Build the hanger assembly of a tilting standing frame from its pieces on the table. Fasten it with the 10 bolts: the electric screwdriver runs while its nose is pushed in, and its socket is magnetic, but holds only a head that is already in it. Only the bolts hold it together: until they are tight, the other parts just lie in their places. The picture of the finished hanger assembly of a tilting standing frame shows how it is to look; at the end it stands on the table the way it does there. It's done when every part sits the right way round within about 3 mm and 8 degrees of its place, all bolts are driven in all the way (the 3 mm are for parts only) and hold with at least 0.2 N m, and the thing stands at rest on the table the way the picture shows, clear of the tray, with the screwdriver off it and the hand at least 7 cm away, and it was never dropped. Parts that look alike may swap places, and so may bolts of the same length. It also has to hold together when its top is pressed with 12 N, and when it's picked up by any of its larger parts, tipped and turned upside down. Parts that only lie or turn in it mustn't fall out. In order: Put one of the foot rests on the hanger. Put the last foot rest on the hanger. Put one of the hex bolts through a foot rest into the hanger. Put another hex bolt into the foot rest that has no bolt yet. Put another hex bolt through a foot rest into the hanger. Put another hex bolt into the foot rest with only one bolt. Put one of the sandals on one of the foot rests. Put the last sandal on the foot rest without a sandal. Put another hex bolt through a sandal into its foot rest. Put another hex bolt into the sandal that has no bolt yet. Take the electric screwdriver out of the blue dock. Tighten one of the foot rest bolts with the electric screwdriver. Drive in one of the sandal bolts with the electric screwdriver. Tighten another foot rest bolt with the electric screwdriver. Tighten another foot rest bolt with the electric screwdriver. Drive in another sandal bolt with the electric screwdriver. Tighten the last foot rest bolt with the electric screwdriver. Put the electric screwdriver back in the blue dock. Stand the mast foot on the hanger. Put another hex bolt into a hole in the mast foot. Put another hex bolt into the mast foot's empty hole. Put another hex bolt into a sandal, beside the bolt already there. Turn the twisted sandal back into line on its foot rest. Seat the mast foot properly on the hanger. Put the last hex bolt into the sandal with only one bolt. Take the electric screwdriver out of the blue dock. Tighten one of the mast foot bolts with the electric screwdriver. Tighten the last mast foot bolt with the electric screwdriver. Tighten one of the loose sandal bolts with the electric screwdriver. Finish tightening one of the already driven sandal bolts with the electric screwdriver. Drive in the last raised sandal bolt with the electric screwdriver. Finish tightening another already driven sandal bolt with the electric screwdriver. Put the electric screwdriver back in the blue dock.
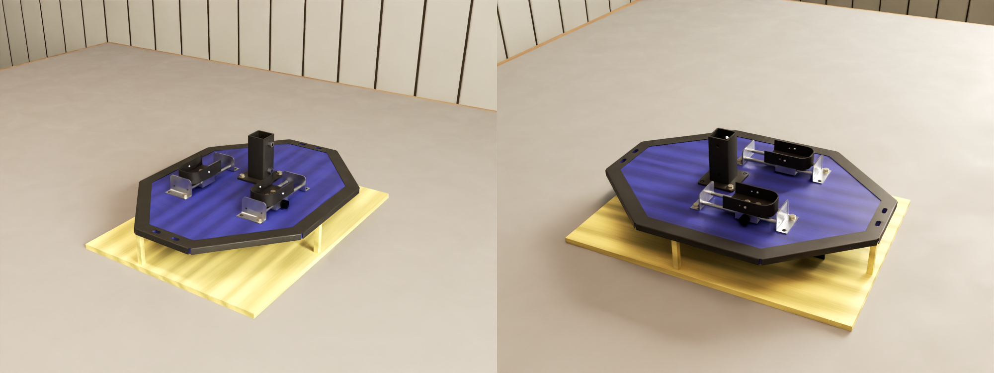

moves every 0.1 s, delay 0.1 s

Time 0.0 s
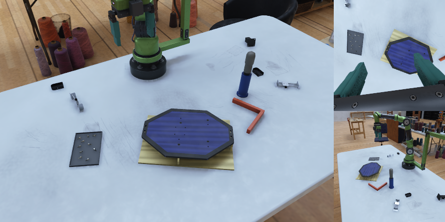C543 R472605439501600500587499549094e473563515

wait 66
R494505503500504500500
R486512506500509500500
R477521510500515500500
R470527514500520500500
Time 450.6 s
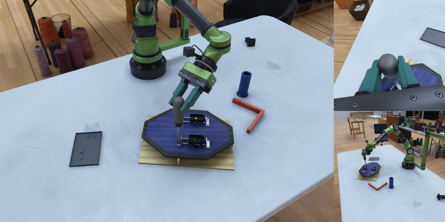C543 R503640402445559441428502569034e482576485

hold
R500506500
hold
hold
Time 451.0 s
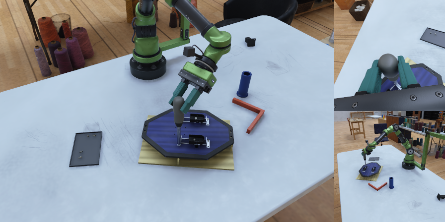C543 R503640402445559441428502569034e482576485

hold
R500506500
hold
hold
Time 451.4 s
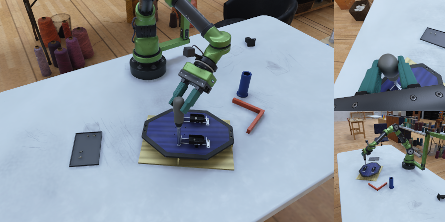C543 R503640402445559441428502569034e482576485

R500506500
hold
hold
R500506500
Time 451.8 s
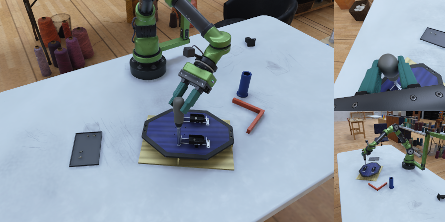C543 R503640402445559441428502569034e482576485

R500507500
hold
R500506500
hold
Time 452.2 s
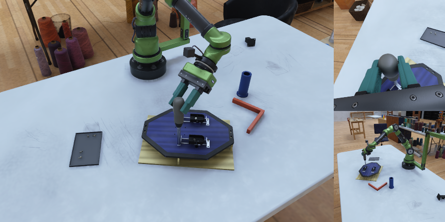C543 R503641402445559441428502569034e482576485

hold
R500506500
hold
hold
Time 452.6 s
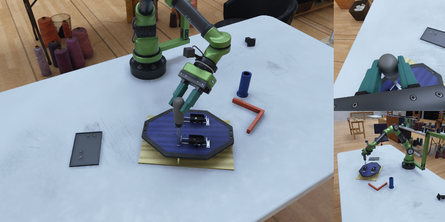C543 R503641402445559441428502569034e482576485

R500506500
hold
hold
R500506500
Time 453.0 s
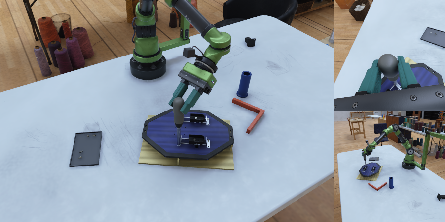C543 R503641402445559441428502569034e482576485

hold
hold
R500506501
hold
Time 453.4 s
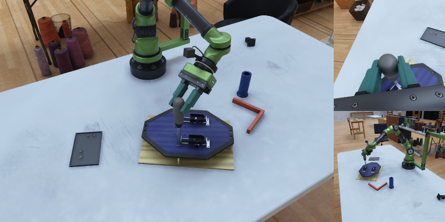C543 R503641402445559440427502569034e483576485

hold
R500506500
hold
hold
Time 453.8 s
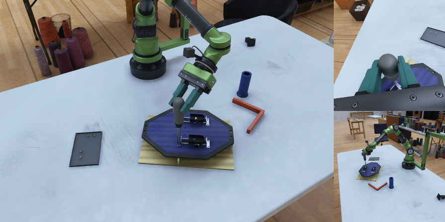C543 R503641402445559441428503569034e482576485

Re544491531
hold
hold
hold
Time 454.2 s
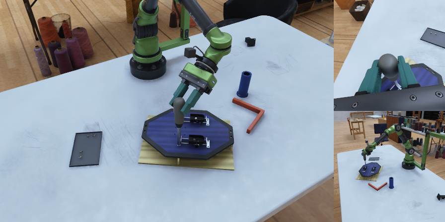C543 R504641402445559440428502569034e491574490

R500506500
hold
hold
hold
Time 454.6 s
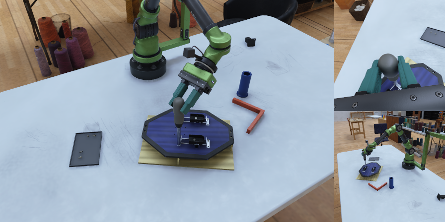C543 R503641402445559441428502569034e493573493

hold
hold
hold
hold
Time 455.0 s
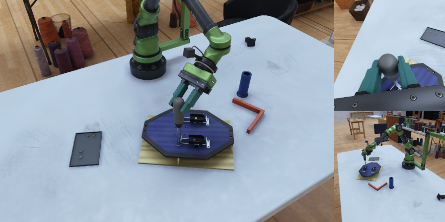C543 R503641402445559441428502569034e493573493

hold
hold
hold
hold
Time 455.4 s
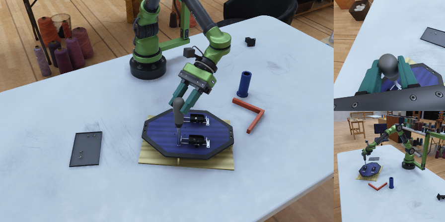C543 R503641402445559441428502569034e493573493

hold
hold
hold
hold
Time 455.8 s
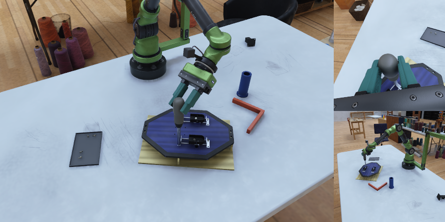C543 R503641402445559441428502569034e493573493

hold
hold
hold
hold
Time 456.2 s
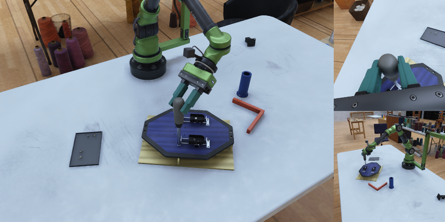C543 R503641402445559441428502569034e493573493

hold
hold
hold
hold
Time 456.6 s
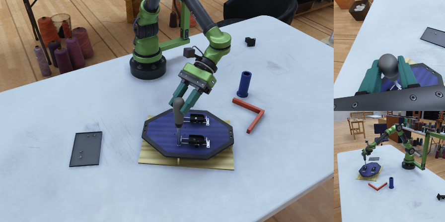C543 R503641402445559441428502569034e493573493

hold
hold
hold
hold
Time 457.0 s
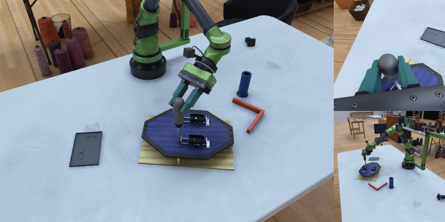C543 R503641402445559441428502569034e493573493

hold
hold
hold
hold
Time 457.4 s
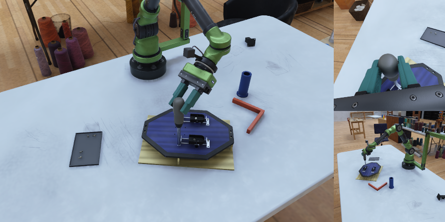C543 R503641402445559441428502569034e493573493

hold
hold
hold
hold
